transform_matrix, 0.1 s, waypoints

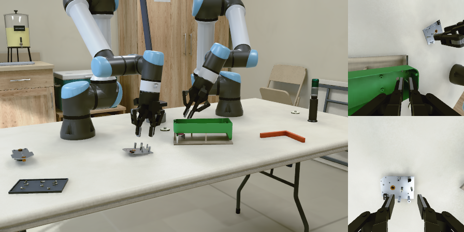R 417 -270 81, 1 -16 -99, -5 99 -16, 48. L 392 -58 124, -17 -43 -89, -44 -78 46, 10. Camera 1699 -909 452, -84 50 -21, 51 86 0
right matrix: -0.999 -0.051 0.011 0.417 -0.052 0.986 -0.157 -0.270 -0.003 -0.158 -0.987 0.081; gripper: 0.048
left matrix: 0.884 -0.436 -0.171 0.392 -0.465 -0.776 -0.426 -0.058 0.053 0.456 -0.888 0.124; gripper: 0.010

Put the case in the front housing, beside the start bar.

right matrix: -0.998 -0.059 0.019 0.418 -0.061 0.986 -0.153 -0.271 -0.010 -0.154 -0.988 0.063
left matrix: 0.884 -0.437 -0.165 0.392 -0.464 -0.775 -0.429 -0.058 0.060 0.456 -0.888 0.123
